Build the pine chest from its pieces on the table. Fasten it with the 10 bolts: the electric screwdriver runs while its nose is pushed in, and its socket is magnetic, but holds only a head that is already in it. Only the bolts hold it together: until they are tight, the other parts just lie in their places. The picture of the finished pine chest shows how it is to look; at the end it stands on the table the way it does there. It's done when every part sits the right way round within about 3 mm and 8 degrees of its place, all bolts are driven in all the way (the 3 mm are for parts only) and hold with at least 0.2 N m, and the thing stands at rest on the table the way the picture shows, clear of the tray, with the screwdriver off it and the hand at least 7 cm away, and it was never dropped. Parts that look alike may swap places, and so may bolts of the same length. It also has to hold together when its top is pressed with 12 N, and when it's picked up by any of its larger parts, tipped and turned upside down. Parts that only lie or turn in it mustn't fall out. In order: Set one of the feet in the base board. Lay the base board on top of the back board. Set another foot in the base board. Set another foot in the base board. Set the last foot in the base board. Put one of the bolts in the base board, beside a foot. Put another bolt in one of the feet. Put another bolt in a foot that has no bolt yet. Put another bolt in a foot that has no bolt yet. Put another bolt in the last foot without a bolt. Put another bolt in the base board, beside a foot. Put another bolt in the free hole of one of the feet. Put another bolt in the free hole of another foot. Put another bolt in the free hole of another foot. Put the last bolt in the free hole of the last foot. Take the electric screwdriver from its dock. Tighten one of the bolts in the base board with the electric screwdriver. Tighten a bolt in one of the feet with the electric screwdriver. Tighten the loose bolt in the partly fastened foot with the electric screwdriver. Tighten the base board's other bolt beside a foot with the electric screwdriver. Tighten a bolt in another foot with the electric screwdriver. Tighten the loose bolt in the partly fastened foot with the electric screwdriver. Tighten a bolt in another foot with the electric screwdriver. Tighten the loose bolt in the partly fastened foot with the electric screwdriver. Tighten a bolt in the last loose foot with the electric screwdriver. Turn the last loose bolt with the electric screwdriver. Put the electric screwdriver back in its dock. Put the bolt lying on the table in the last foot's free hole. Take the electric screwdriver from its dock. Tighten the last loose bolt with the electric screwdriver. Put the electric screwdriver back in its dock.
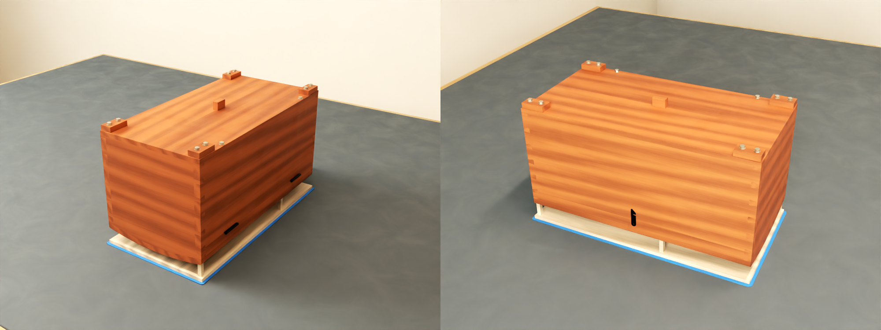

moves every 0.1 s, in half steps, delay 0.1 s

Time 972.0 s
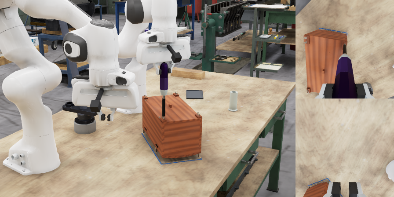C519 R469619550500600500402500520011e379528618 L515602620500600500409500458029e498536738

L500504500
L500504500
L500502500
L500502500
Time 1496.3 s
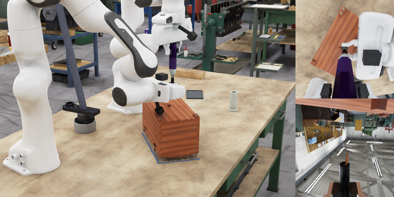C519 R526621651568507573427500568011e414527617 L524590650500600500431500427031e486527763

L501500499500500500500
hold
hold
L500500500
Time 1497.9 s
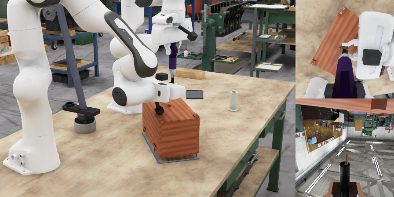C519 R526621651568507573427500568011e414527617 L524590650500600500431500427028e486527763

hold
hold
hold
hold
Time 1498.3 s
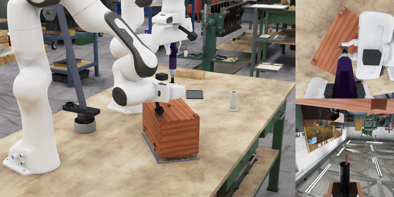C519 R526621651568507573427500568011e414527617 L524590650500600500431500427028e486527763

hold
hold
hold
hold
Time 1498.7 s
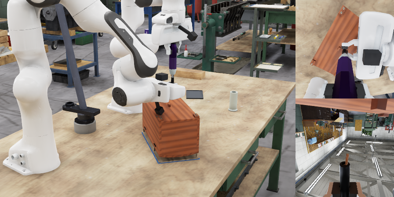C519 R526621651568507573427500568011e414527617 L524590650500600500431500427028e486527763

hold
hold
hold
hold
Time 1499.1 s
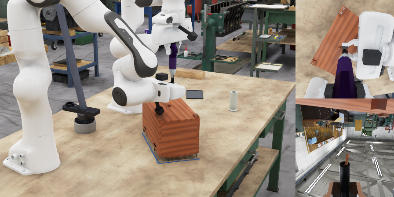C519 R526621651568507573427500568011e414527617 L524590650500600500431500427028e486527763

hold
hold
hold
hold
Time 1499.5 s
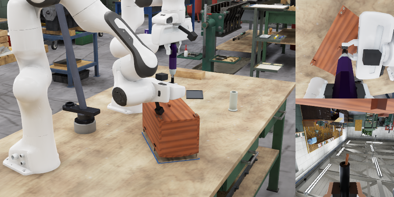C519 R526621651568507573427500568011e414527617 L524590650500600500431500427028e486527763

hold
hold
hold
hold
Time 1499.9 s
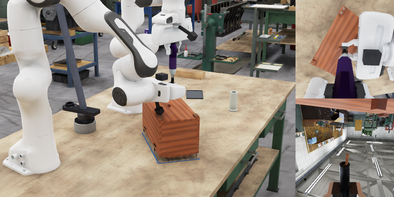C519 R526621651568507573427500568011e414527617 L524590650500600500431500427028e486527763

hold
hold
hold
hold
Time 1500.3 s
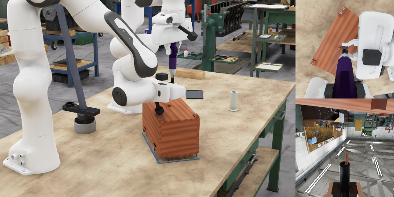C519 R526621651568507573427500568011e414527617 L524590650500600500431500427028e486527763

hold
hold
hold
hold
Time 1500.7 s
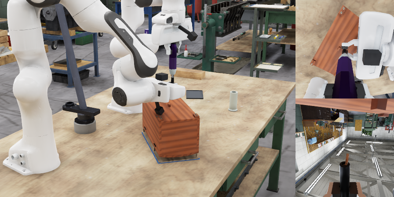C519 R526621651568507573427500568011e414527617 L524590650500600500431500427028e486527763

hold
hold
hold
hold
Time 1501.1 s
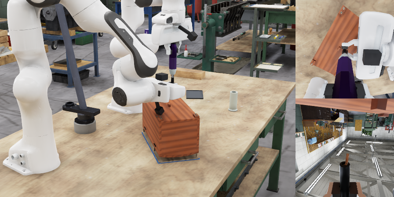C519 R526621651568507573427500568011e414527617 L524590650500600500431500427028e486527763

hold
hold
hold
hold
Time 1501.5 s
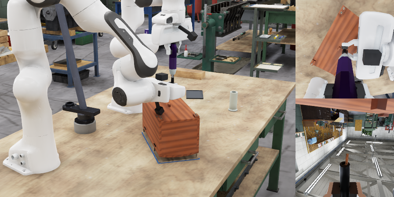C519 R526621651568507573427500568011e414527617 L524590650500600500431500427028e486527763

hold
hold
hold
hold
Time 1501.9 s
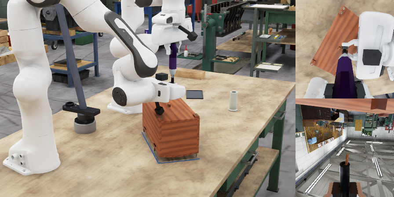C519 R526621651568507573427500568011e414527617 L524590650500600500431500427028e486527763

hold
hold
hold
hold
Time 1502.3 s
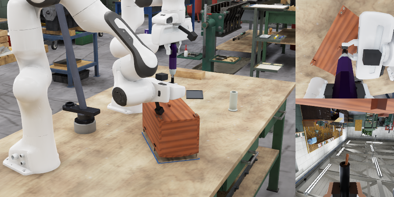C519 R526621651568507573427500568011e414527617 L524590650500600500431500427028e486527763

hold
hold
hold
hold
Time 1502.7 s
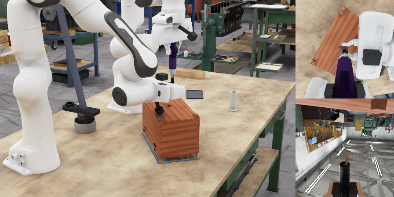C519 R526621651568507573427500568011e414527617 L524590650500600500431500427028e486527763

hold
hold
hold
hold
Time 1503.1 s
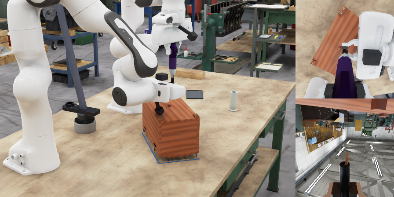C519 R526621651568507573427500568011e414527617 L524590650500600500431500427028e486527763

hold
hold
hold
hold
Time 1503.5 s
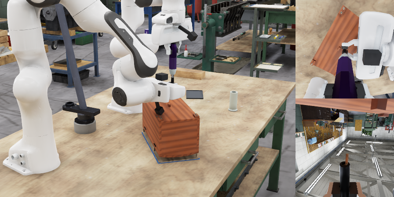C519 R526621651568507573427500568011e414527617 L524590650500600500431500427028e486527763

hold
hold
hold
hold
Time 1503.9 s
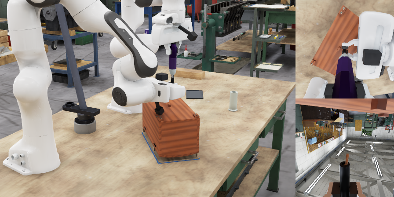C519 R526621651568507573427500568011e414527617 L524590650500600500431500427028e486527763

hold
hold
hold
hold
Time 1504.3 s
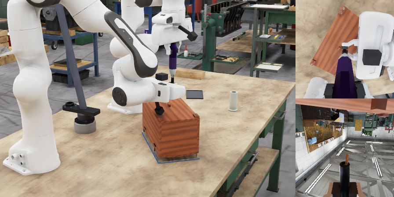C519 R526621651568507573427500568011e414527617 L524590650500600500431500427028e486527763

hold
hold
R500498500499500499514
hold
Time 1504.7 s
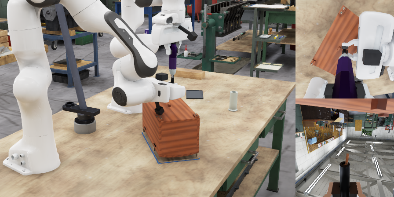C519 R526621651568507573427500568011e414527617 L524590650500600500431500428028e486527763

hold
hold
R500502500
hold
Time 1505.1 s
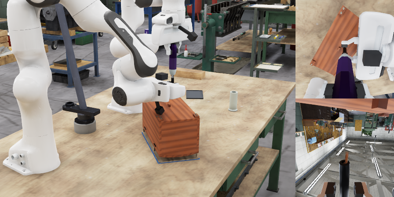C519 R526621651568507573427501568025e414527617 L524590650500600500431500427028e486527763

R499500499
R496498496
R491498490
R483498481
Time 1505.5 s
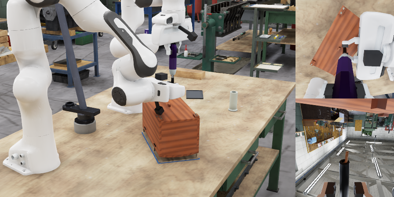C519 R525621650568507573427501568025e413527617 L524590650500600500431500427028e486527763

R476498473
R472498471
R472498471
R473498473
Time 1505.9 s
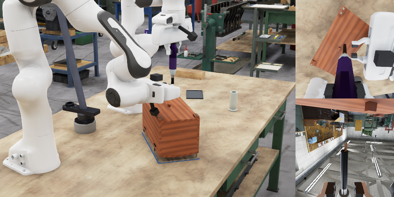C519 R519620644568507573427501568025e407526616 L524590650500600500431500427028e486527763

R476498473
R483498481
R489498488
hold
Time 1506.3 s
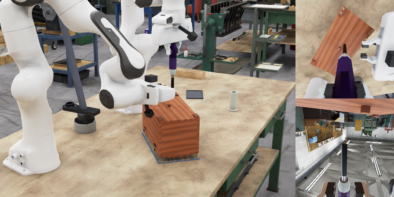C519 R515620640568507573427501568025e404526615 L524590650500600500431500427028e486527763

R499500499
hold
hold
hold
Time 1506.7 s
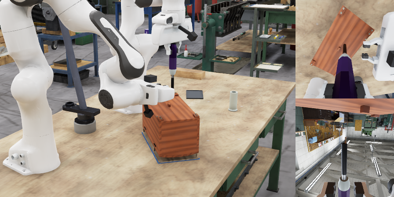C519 R515620640568507573427501568025e403526615 L524590650500600500431500427028e486527763

hold
hold
hold
hold
